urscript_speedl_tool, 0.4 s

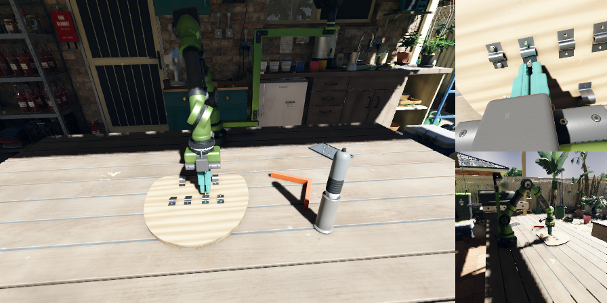R -73 382 500, 0 100 -6, -100 0 -4, 6. Camera 422, -1 47 88, 100 2 0

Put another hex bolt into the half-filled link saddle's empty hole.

speedl(in_tool([-0.004, 0.000, 0.012, 0.00, 0.00, 0.00]), a=5)
rq_move(245)
